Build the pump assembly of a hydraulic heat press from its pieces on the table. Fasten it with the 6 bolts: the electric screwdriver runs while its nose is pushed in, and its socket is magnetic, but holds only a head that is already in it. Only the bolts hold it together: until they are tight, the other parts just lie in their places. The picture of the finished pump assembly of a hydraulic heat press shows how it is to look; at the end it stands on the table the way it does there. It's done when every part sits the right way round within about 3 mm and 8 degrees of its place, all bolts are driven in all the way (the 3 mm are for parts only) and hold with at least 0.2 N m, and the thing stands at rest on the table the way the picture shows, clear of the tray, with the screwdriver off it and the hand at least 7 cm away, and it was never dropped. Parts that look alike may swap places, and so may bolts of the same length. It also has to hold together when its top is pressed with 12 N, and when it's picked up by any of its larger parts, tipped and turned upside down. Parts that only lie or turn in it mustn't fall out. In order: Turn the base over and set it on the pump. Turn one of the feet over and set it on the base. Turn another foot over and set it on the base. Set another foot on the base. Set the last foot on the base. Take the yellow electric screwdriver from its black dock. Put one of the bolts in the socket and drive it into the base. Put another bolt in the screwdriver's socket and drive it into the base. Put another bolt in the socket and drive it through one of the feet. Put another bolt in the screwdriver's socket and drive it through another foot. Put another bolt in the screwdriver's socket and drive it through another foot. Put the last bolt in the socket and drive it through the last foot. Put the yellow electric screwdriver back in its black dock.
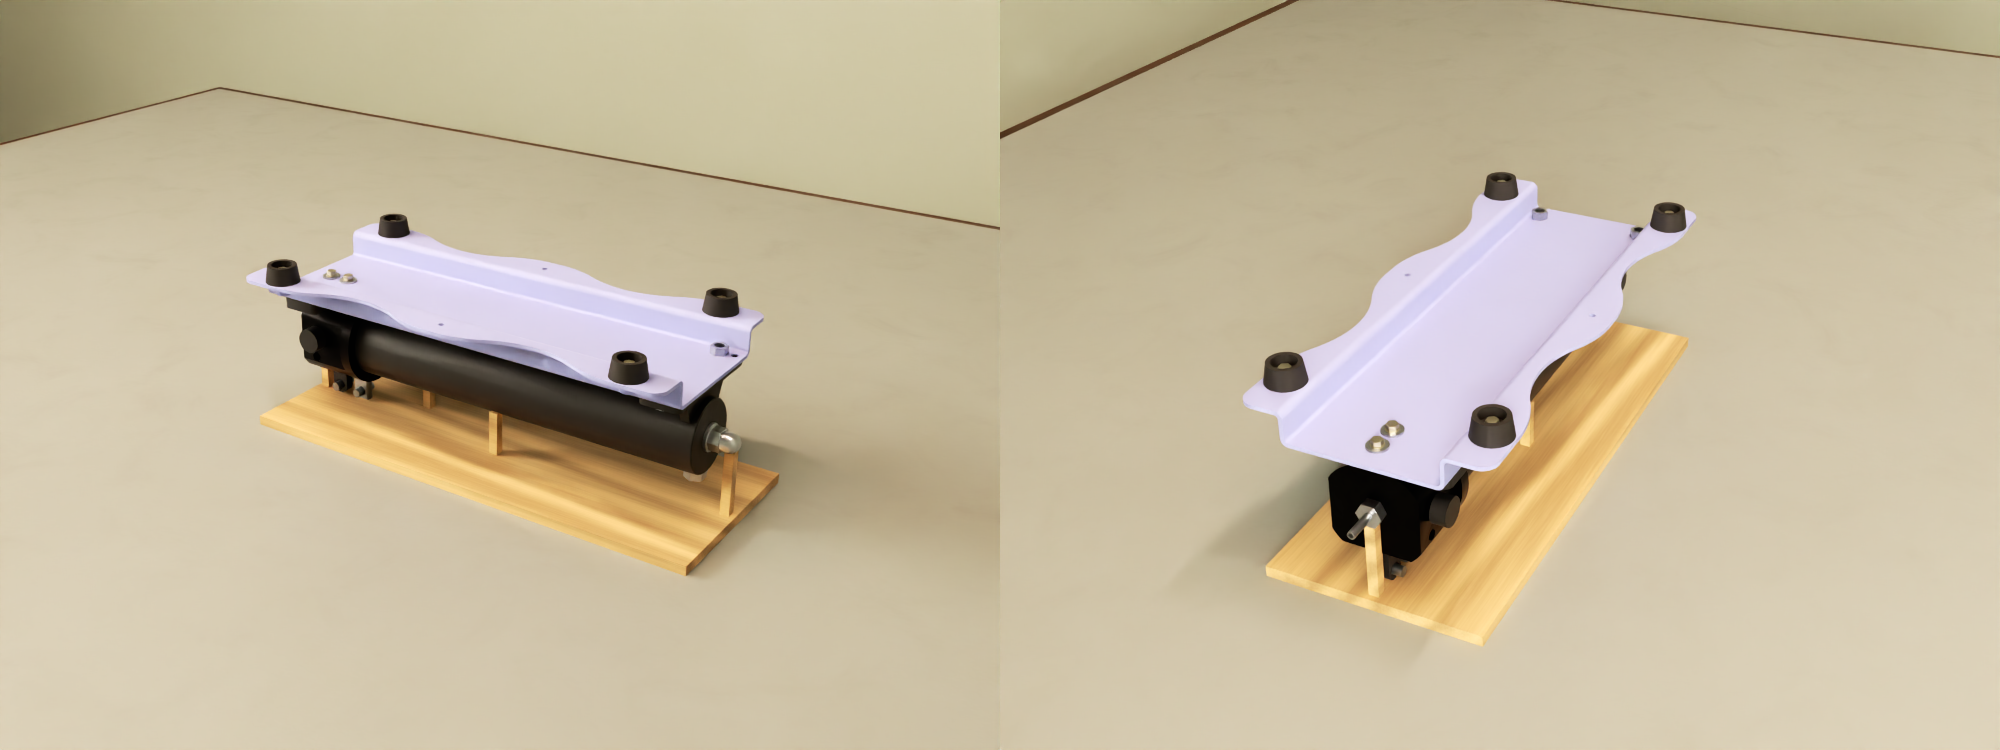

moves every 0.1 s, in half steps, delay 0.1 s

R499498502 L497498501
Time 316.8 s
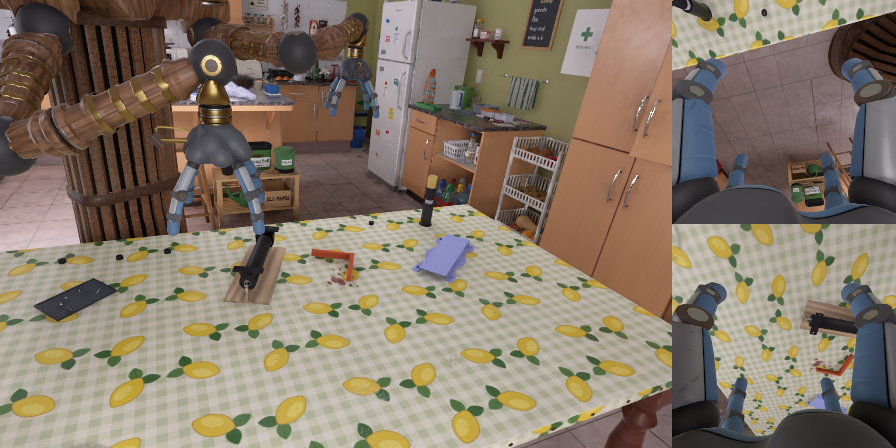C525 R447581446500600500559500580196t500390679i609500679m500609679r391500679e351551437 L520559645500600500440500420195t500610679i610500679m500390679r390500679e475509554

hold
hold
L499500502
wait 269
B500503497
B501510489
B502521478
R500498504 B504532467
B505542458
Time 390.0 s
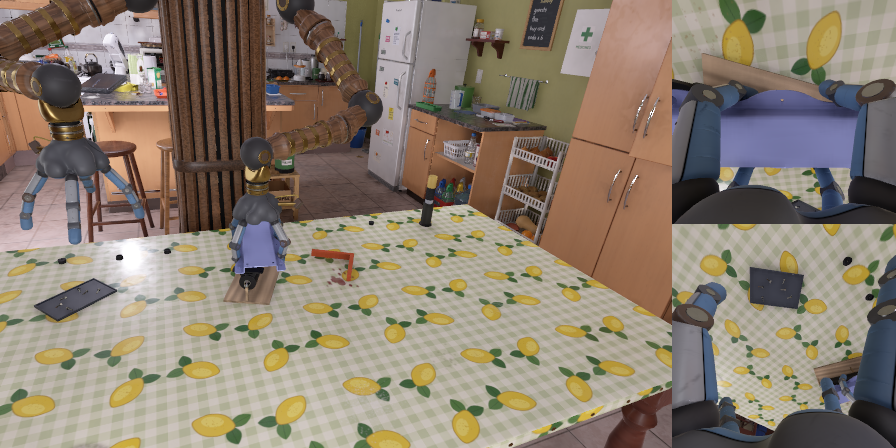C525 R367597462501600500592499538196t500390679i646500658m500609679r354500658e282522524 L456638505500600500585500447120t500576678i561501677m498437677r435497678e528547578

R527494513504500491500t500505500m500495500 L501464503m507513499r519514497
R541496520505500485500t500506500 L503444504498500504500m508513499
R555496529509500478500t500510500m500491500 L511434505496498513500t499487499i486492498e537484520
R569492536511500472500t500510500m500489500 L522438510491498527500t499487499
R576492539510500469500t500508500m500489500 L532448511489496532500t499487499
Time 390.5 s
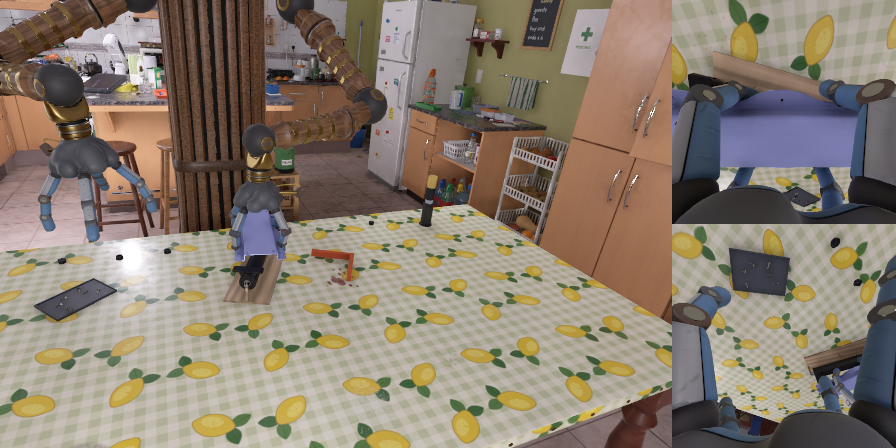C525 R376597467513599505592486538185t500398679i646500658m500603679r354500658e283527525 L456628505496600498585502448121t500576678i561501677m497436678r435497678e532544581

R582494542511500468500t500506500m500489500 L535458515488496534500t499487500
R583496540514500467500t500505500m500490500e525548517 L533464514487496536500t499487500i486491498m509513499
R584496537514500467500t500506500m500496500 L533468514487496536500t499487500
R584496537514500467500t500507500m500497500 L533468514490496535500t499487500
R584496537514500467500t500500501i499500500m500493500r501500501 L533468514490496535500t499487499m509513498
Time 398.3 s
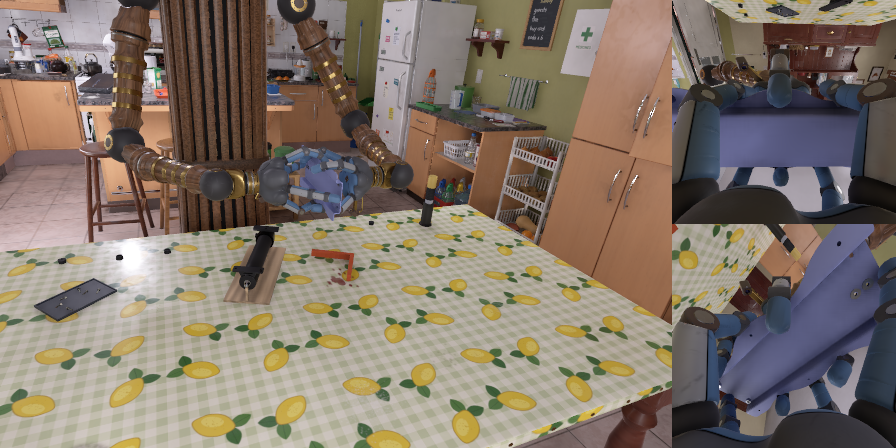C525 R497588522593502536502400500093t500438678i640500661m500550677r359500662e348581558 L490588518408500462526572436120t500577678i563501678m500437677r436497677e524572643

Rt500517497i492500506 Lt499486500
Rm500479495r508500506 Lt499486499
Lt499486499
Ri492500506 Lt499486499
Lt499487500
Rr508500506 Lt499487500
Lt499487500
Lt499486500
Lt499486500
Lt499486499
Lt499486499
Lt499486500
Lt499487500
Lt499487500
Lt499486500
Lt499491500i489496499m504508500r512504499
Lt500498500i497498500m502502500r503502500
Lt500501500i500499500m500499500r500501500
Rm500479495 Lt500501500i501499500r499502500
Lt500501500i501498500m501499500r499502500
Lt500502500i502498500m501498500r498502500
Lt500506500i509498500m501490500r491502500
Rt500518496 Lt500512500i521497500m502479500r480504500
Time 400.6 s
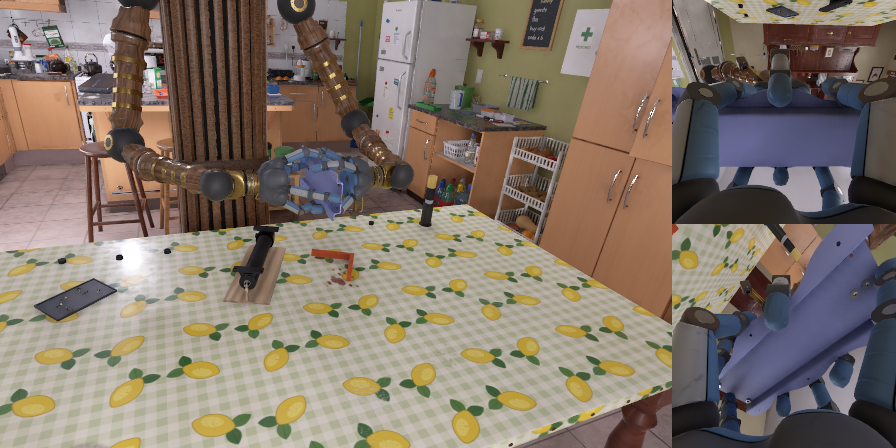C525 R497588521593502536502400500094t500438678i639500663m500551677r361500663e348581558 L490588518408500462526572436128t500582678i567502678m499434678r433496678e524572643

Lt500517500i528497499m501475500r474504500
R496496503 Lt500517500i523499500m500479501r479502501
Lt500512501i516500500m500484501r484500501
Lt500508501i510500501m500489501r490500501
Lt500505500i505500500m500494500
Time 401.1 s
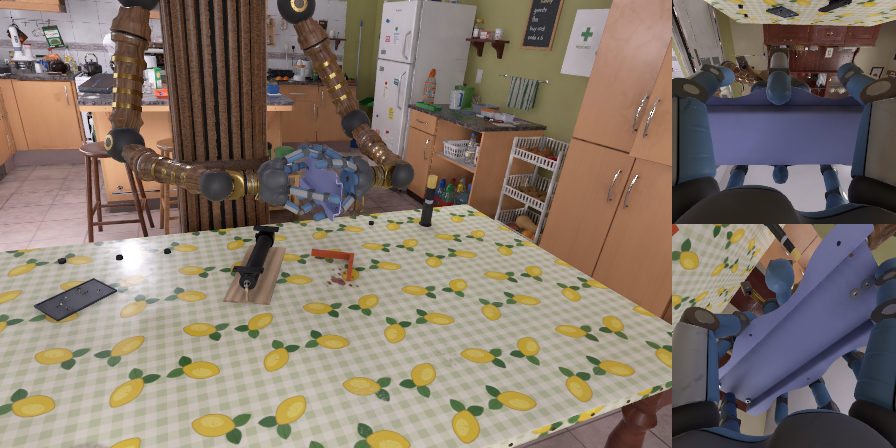C525 R497588521593502536502400500093t500438678i640500662m500550677r361500663e348581558 L490588518408500462527572436184t500605679i600500678m500401679r401500679e524572643

Lt500501500r498500500
Lt500496500
Lt500495500
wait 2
L498498504
L506500505e512492497
R493496501 L519500511
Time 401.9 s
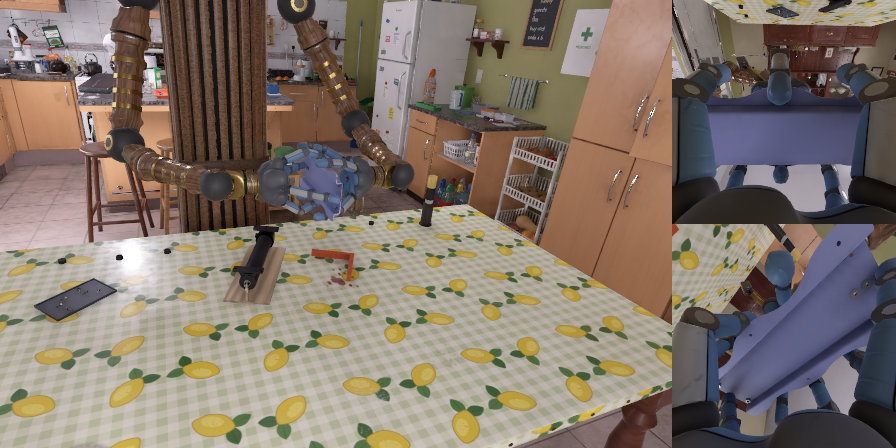C525 R497588521593502536502400500093t500438678i640500662m500550677r361500663e348581558 L491588518408500462527572436186t500603679i603500679m500397679r397500679e524572643

R486496497 L539498517
R477496493499500502500 L556498523
R462498486499500511500e474494490 L571498532501502498500e534478503
R454504484498500519500 L575502539504502495500
R458510486496500527500m501480495 L562510541514500485500e542468523
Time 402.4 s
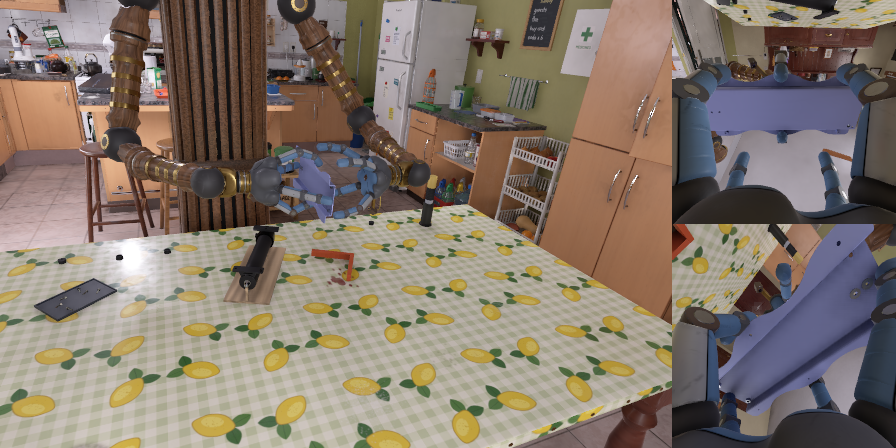C525 R491589519593508536508400500093t500438678i640500662m500550677r361500663e345581559 L506589524408501462527572436186t500603679i603500679m500397679r397500679e530568645

R464516491495500533500e454474449 L546518542522500477500
R468516493496502536500 L536518540526498475500
R470516492495502538500m500480495 L529520536527498473500
R470516492495502538500 L530518535527498473500e541458531
R470516494494502535500 L531518533524496474500
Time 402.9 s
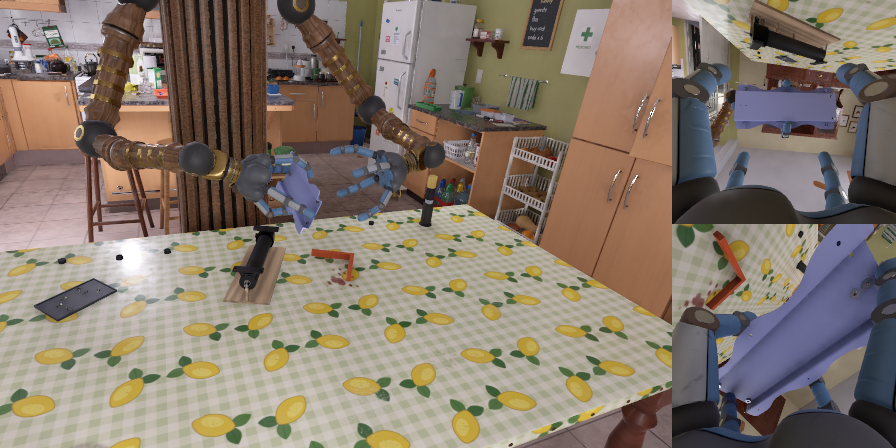C525 R482595516586539533540408503094t500438678i639500663m500551677r361500663e333575548 L519595535411529464544577454186t500603679i603500679m500397679r397500679e539560654

R471518495494504535500 L529520532524494474500
R470518492493506537500 L528518534525494472500e537458525
R470516492493506537500 L526518533525494472500
R471516490493504537500 L526518533525492472500
R473518491494504535500 L525518532522492473500
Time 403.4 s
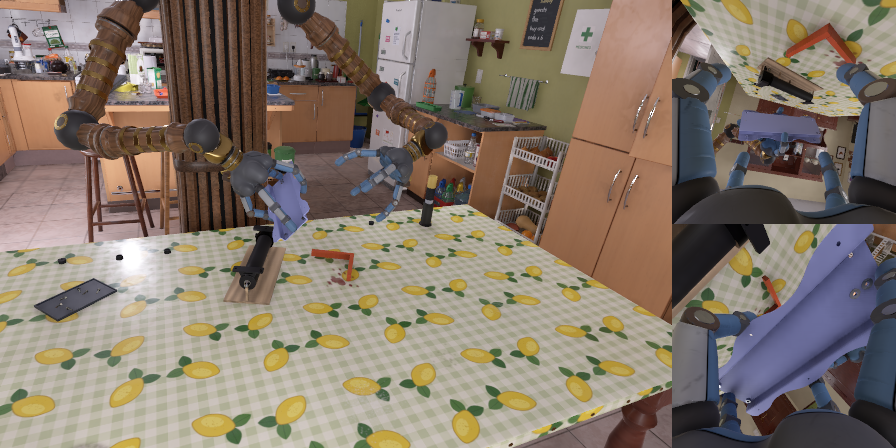C525 R474603514568568526569428505094t500438678i639500663m500551678r361500663e329566534 L528602544425558469565572476186t500603679i603500679m500397679r397500679e549549664

R473520491492506534500 L525518532522492473500
R472520493491508536500 L525518530523490471500e530458512
R470518492491508536500 L525520532521490470500
R471518490490508535500e530464452 L524522534520490472500
R472518493490508535500 L524522534520488472500
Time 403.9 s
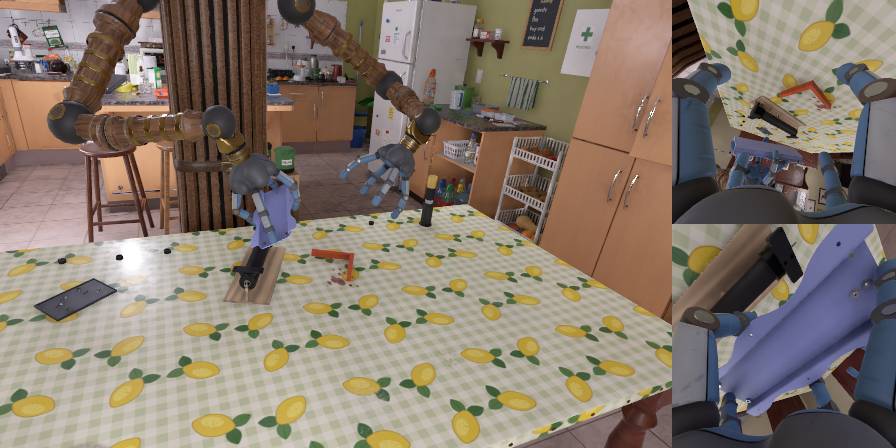C525 R466610510543589517590456504094t500438678i639500663m500551678r361500663e334559522 L536609553446581478584554497186t500603679i603500679m500397679r397500679e555538670

R472520493490508535500 L525520532518488471500
R472522493490508535500 L526520533518488471500
R475522492488508534500 L525518532519486469500
R476526490489508532500 L524518534518486468500
R478536494490508529500 L525518532515486469500
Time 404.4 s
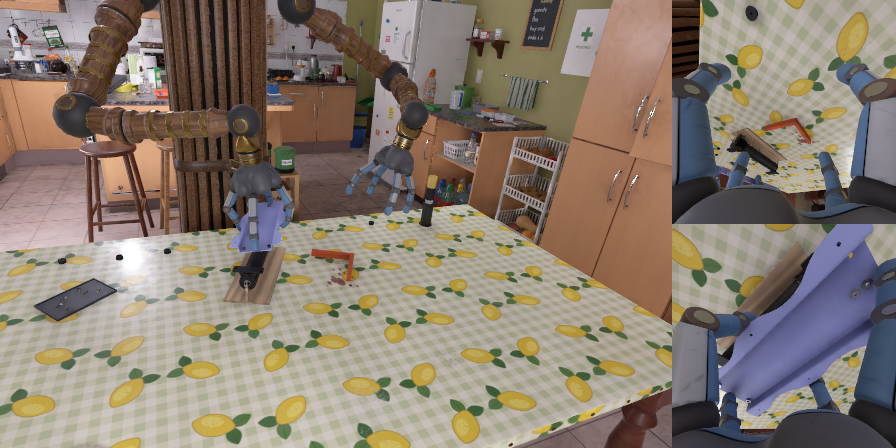C525 R459618507512599505599488499094t500438678i639500663m500551678r361500664e344551513 L545615562473596489594528516186t500603679i603500679m500397679r397500679e559530672

R483542498492506521500 L525518530514488471500
R491540500495502511500 L520516528513490473500
R494530499e511500501 L514512522510490478500
R496520500r508500506 L508510515507494486500
R496512500i492500506 L505506509504496491500
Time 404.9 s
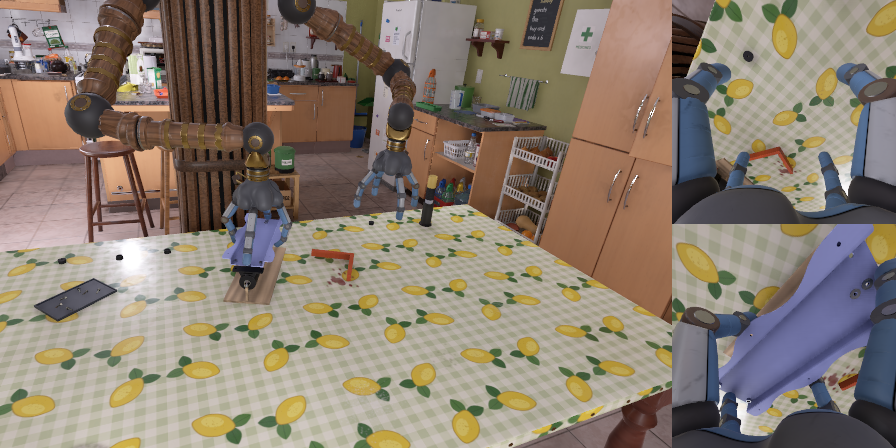C525 R456629506499600500600501495094t500438678i639500663m500551678r361500664e352551512 L552620570497600499596503529186t500603679i603500679m500397679r397500679e561527672

L502502505
hold
L497498501
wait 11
R497496501
R497498501
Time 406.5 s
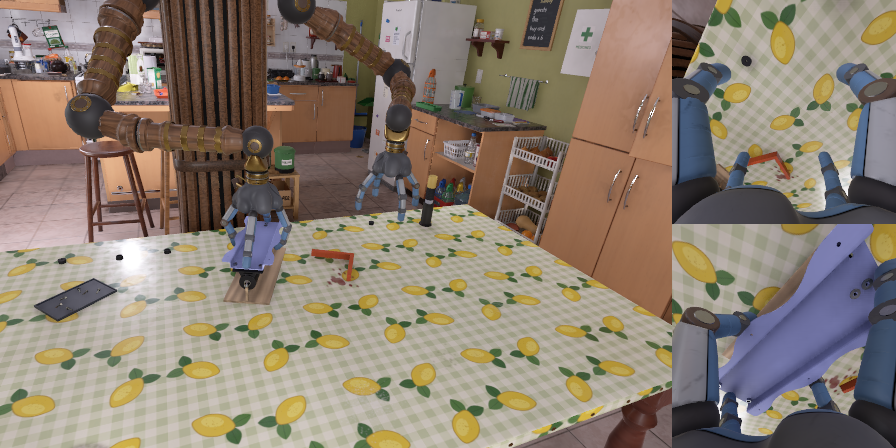C525 R456631506499600500600501496094t500438678i639500663m500551678r361500664e352552512 L552621571499600501595500530186t500603679i603500679m500397679r397500679e561527671

R499500502
R499502502
R497502501
R497500501
R497500501
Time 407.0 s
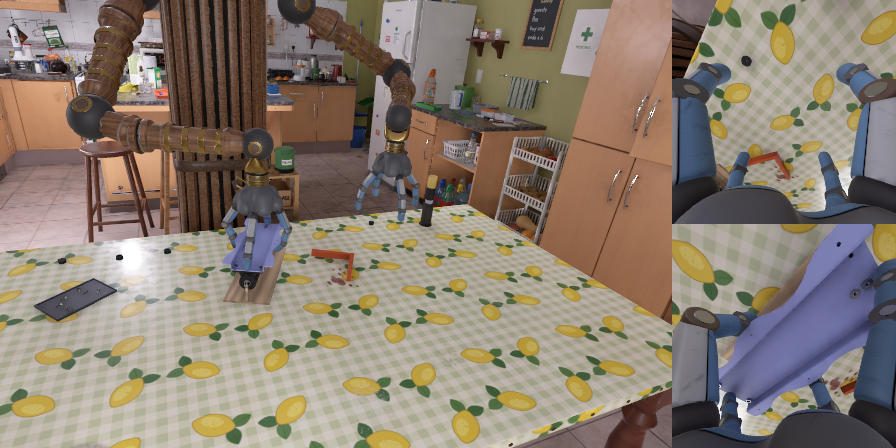C525 R456633506499600500600501496094t500438678i639500663m500551678r361500664e352552513 L553621571499600501595500530186t500603679i603500679m500397679r397500679e561527671

R496500500
R496500500
R497502501
R496502503m500478494
hold
hold
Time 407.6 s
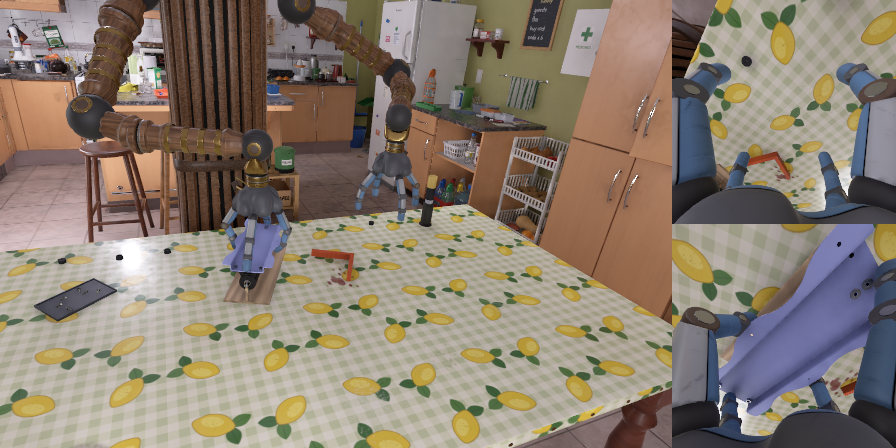C525 R456633506500600500600500496093t500439678i639500663m500552678r361501664e352552513 L552621571499600501595500530186t500603679i603500679m500397679r397500679e561527671

R496502503500500500500
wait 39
Li502500500r497500499
Lt500502500i510500497m500498500r488500496
Lt500505500i529500489m500495500r476500491
Lt500506500i531500486m500494500r467500484
Li529500483r474500486
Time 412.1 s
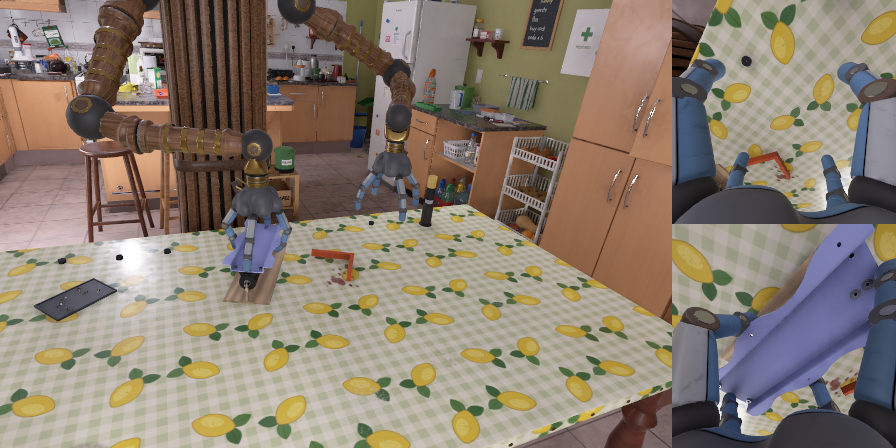C525 R456633506500600500600500496093t500439678i639500663m500552678r361500664e352552513 L552621571499600501595500530191t500605679i616500675m500395679r385500675e561527671

Lt500502500m500498500
Li509500493r493500495
Lr494500495
hold
hold
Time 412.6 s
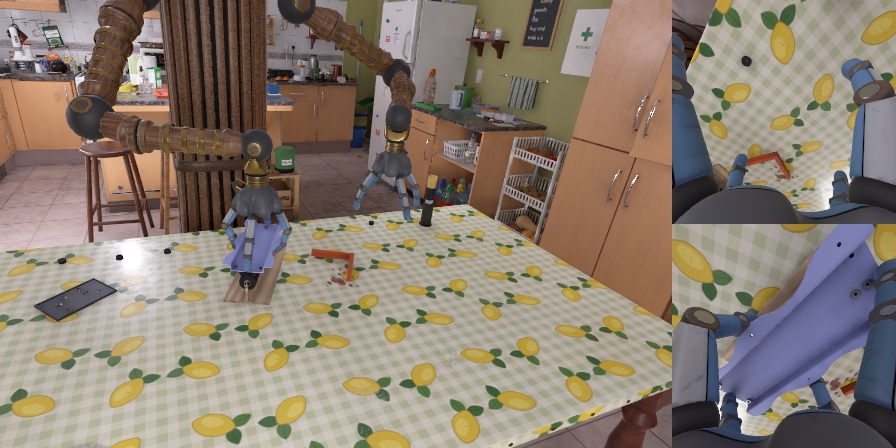C525 R456633506500600500600500496093t500439678i639500663m500552678r361500664e352552513 L552621571499600501595500530195t500610679i645500658m500390679r357500660e561527671

hold
Rt500514497i494500504m500483496r505500504
Rt500505499i498500502m500493499r502500502
Rt500499500i500500501m500500501r501500500
Rt500499500m501500500r499500499
Rt500499500i502500499m500500499
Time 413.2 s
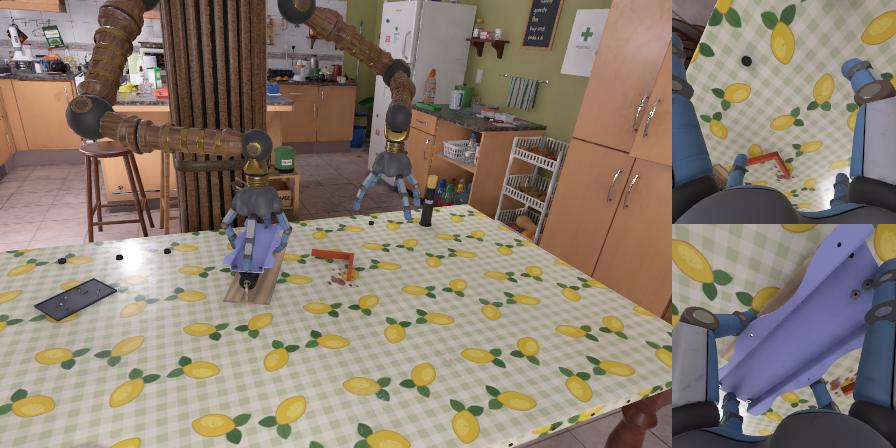C525 R455633506500600499600500496099t500437678i641500662m500555679r362501664e352552513 L552621571499600501595500530195t500610679i645500658m500390679r354500658e561527671

Rt500499500i499500500m500500499
Rt500495500i501500499m500504500
R497502501t500488500i502500498m500516500r494499495
Rt500484501i503499497m500524500r496499496
Rt500483501i504499496m500522500r496499496
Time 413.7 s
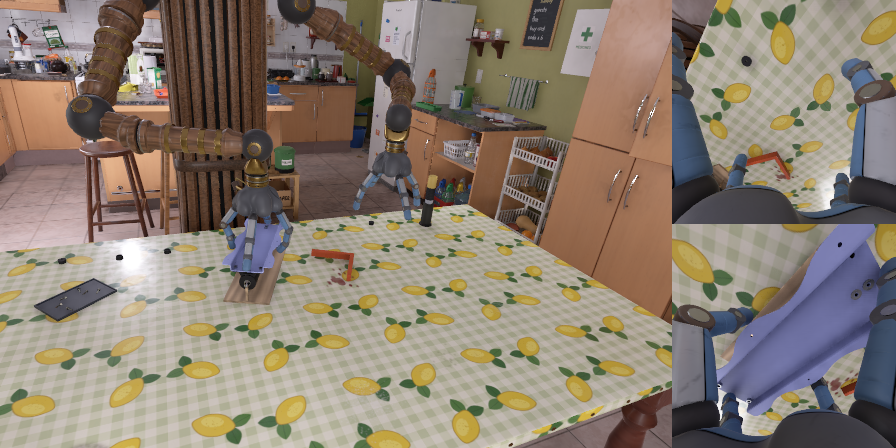C525 R455633506500600499600500496119t500427678i643500660m500565679r359500662e352552513 L552621571499600501595500530195t500610679i645500658m500390679r354500658e561527671

Rt500487500m500516500r495500496
Rt500494500i502500499m500508500
Rt500499500m500503500
Rt500502500
Rt500503500
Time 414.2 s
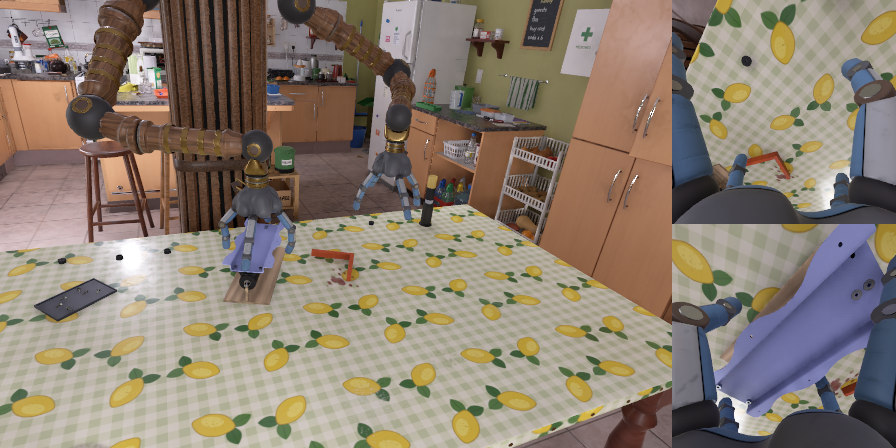C525 R455633506500600500600500496152t500413679i647500657m500585679r353500657e352552513 L552621571499600501595500530195t500610679i645500658m500390679r354500658e561527671

L496500505
L494502508
L495506511
L495508511
R497490501 L494508513
R497480501 L496506513t500498500m500502500
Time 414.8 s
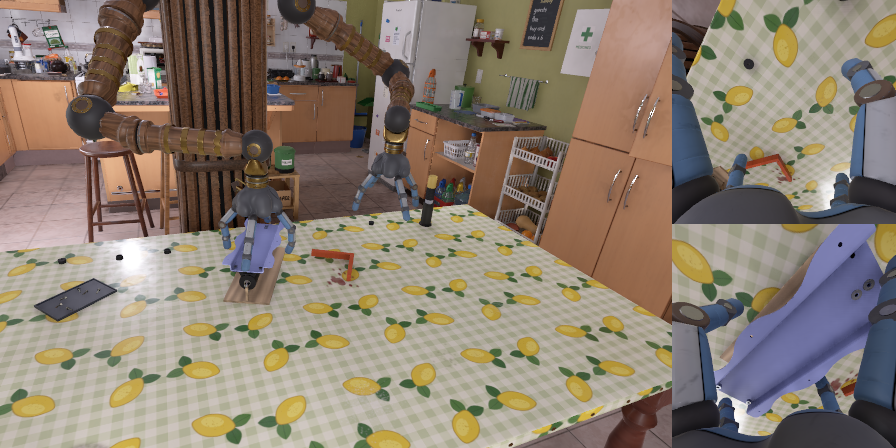C525 R455633506500600500600500496150t500415679i646500657m500585679r353500657e352552513 L552623573499600501595500530195t500610679i645500658m500390679r354500658e560528673

R497460501 L495506515t500495500m500505500
R497440501 L495508515t500493500m500507500
R495430497e501476476 L493508514t500489500m500510500
R491430496 L493508514t500490500m500512500
R484444497 L494508513t500493500m500511500
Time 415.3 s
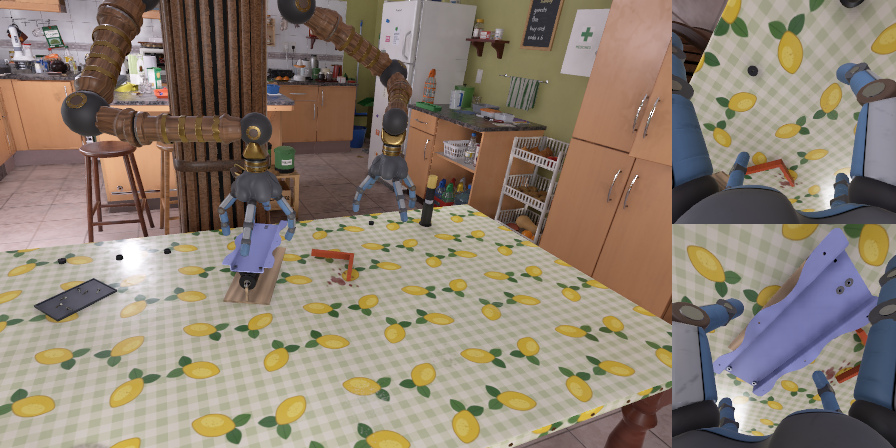C525 R455621506500600499600500496150t500415679i646500657m500585679r353500657e351549510 L551626576499600501595500530182t500601679i645500658m500399679r354500658e559528676

R478462496t500501500m500498500 L494506513t500495500m500511500
R476474495t500504500m500495500 L491508514t500495500m500511500
R476480495t500506500m500493500 L491510514t500494500m500511500
R476482495t500510500m500489500 L492510512t500493500m500511500
R477482493t500509500m500488500 L494510513t500492500m500512500
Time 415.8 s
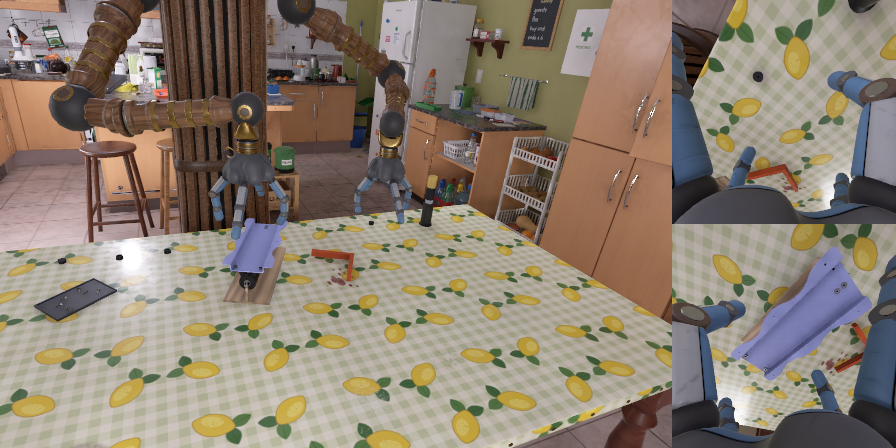C525 R450610504500600500600500496142t500419679i646500657m500580679r353500657e346546508 L549629580499600501595500530153t500589679i645500658m500417679r354500658e557529679

R476480495t500507500m500488500 L494510513t500492500m500512500
R476480495t500505500m500488500 L493508514t500492500m500512500
R476482495t500506500m500488500 L493506514499500497500t500492500m500512500
R476482495t500511500m500488500e484486492 L493508514t500492500m500512500
R476480495t500512500m500488500 L493508514t500492500m500512500
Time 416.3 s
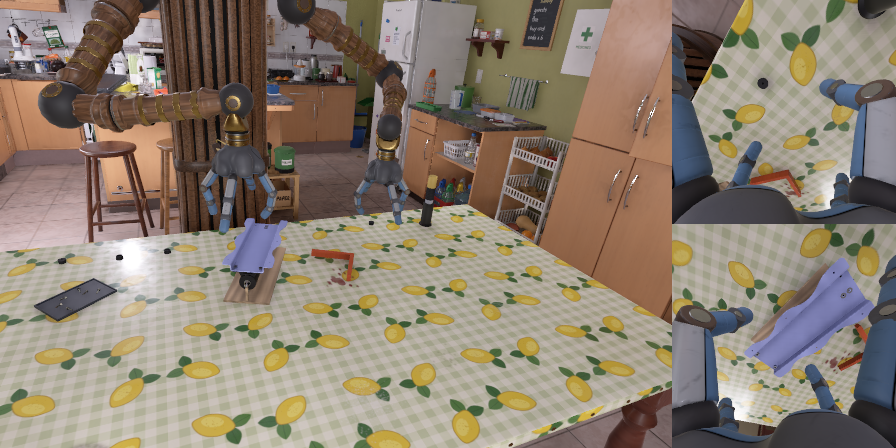C525 R444605502500600500600500496112t500431679i646500657m500562679r353500657e340545507 L548632583500600500595500530122t500576679i645500658m500435679r354500658e556530682

R478480494t500512500m500488500 L494506513t500489500m500512500
R478480494t500512500m500488496 L494506513t500488500m500513499e506488501
R476480495t500513498m500488490 L494506513t500488500m500513494e512480497
R475482497t500513493m500489488 L496506513t500487500m500512489
R477482498t500512489m500488488 L496508513t500487499m500511486
